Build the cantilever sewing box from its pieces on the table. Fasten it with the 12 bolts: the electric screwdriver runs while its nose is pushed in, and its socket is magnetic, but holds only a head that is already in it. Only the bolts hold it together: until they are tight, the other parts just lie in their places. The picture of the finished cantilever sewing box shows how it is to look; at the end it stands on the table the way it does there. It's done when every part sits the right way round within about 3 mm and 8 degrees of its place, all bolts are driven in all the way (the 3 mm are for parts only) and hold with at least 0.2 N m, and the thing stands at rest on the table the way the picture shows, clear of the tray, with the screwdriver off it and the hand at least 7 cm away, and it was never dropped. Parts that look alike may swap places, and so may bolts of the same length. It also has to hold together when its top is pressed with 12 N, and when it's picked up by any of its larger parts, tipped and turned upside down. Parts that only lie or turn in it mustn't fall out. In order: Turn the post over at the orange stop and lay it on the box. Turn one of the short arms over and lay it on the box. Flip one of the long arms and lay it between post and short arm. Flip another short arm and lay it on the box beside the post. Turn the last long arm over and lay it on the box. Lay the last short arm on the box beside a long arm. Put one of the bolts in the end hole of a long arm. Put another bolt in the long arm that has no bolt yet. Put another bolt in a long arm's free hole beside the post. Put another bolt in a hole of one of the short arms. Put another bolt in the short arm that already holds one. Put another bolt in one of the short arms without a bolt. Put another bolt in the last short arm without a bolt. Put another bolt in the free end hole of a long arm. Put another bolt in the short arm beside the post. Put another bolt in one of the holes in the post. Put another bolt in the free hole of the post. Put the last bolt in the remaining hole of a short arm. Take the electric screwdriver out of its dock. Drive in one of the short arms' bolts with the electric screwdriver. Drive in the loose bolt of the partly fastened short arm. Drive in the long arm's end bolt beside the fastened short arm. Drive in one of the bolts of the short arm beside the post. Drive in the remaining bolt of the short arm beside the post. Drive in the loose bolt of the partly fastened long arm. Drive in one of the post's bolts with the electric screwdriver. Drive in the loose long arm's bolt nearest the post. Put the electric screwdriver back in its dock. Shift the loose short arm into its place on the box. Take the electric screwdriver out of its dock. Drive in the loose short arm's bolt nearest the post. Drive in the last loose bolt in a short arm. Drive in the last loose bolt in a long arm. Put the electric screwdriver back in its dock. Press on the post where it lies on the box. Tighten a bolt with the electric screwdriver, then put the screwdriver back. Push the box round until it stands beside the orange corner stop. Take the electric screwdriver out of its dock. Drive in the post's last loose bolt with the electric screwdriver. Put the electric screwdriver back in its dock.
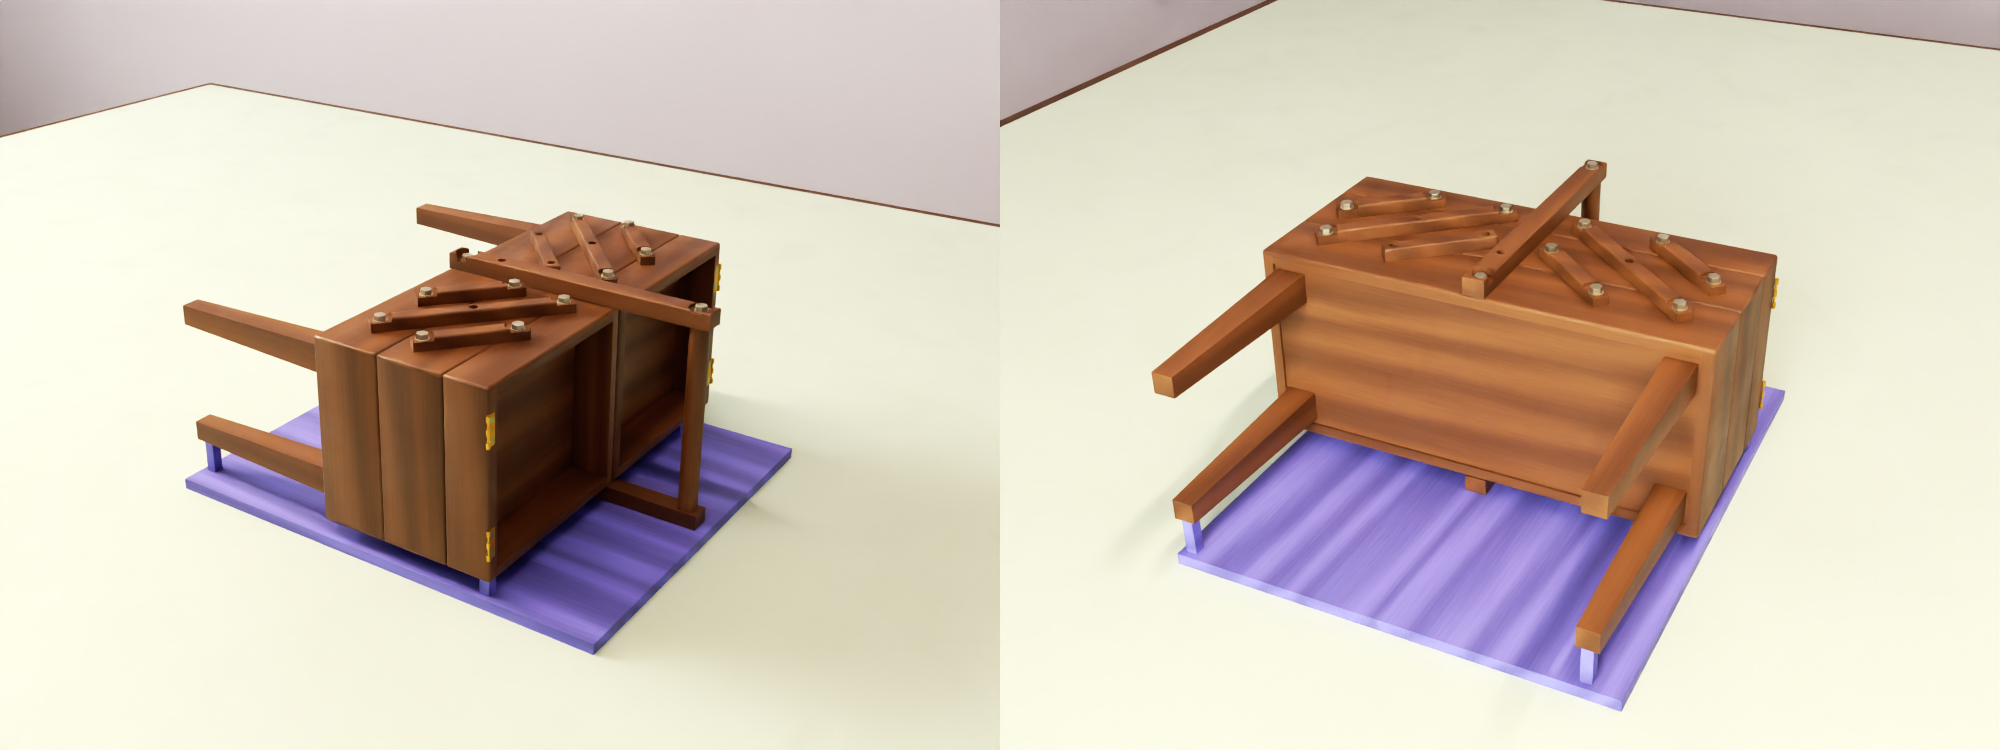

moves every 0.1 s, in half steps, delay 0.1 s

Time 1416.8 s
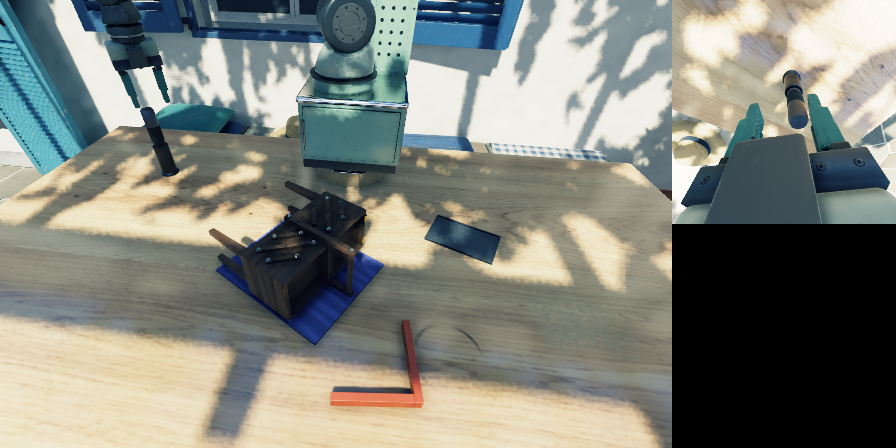C541 R393572438500600499418499443055e451456445

R586502435499492498500
R583502434501492497505
R582504432502492499500
R583506434500492500500
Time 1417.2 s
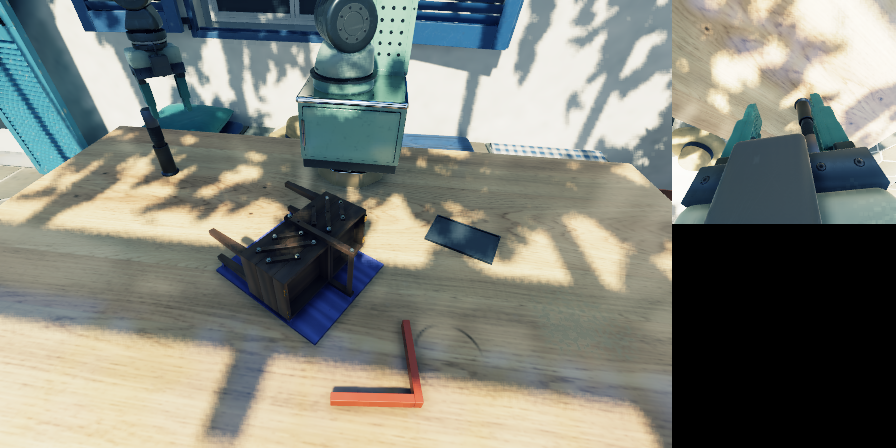C541 R411572425500600499421500438060e460451440

R583508434500492500500
R582506435500492500503
R583508434500492500500
R582508435499492498500
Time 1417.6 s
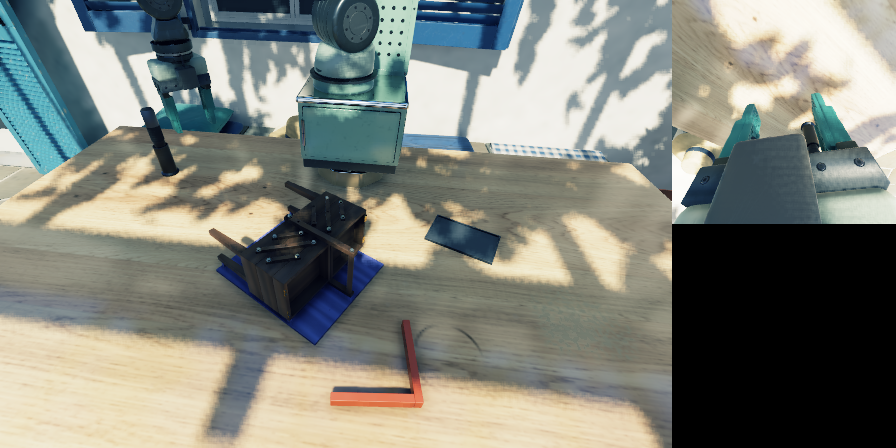C541 R428574411500600500425500434063e469448434

R582510432499490498500
R582510435500492500504
R583512434500492500500
R583512434500492500500
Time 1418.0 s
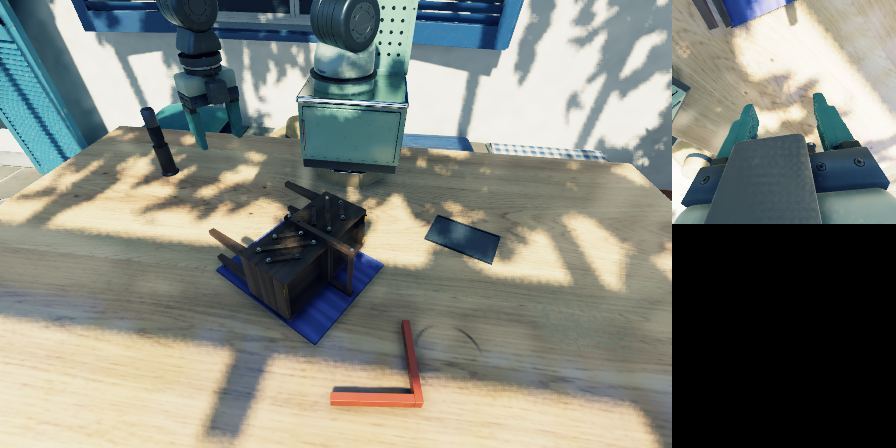C541 R445576397500600500429500429067e475447427

R582512435500492500500
R582514435500492500503e536508454
R581518433499492498500
R577520436499492498500
